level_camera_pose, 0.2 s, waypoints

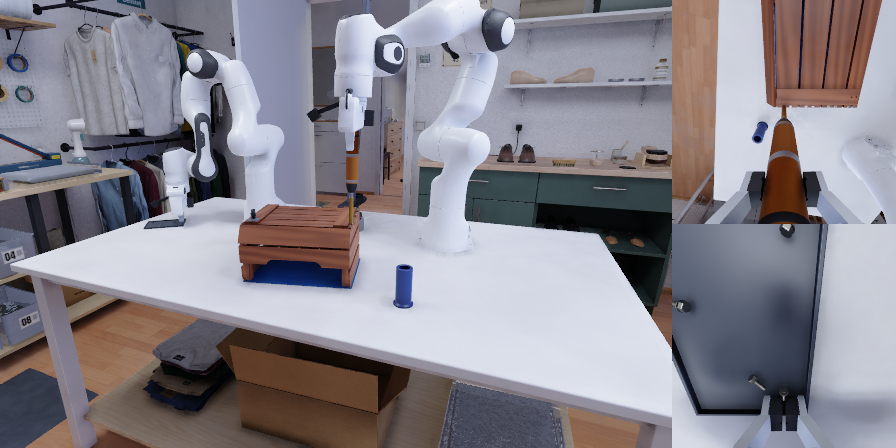R -645 452 1593, 0 100 0, -23 0 97, 2. L 36 99 984, -3 100 0, 17 1 99, 31. Camera 468, 0 29 96, 100 1 0
R339613648500600500477500597002 L509525496497600500517501599031

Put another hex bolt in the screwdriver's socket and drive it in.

R339613648500600500477500597000 L509524496497600499517501599000
